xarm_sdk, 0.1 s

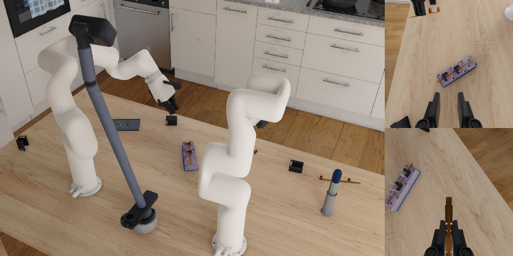R 571 -180 139, 0 50 -87, 87 -43 -25, 10. L 465 130 224, -1 -56 -83, -100 0 1, 26. Camera -847 -647 1240, 71 37 -60, 46 -89 0
right.set_servo_cartesian([571.1, -179.6, 139.3, -164.0, -25.7, 56.4])
right.set_gripper_position(95)
left.set_servo_cartesian([464.5, 130.3, 224.0, 179.2, -34.1, -89.4])
left.set_gripper_position(253)

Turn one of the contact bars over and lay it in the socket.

right.set_servo_cartesian([557.0, -169.8, 163.9, -149.8, -34.9, 45.0])
right.set_gripper_position(4)
left.set_servo_cartesian([458.3, 83.3, 237.0, 164.7, -41.4, -68.2])
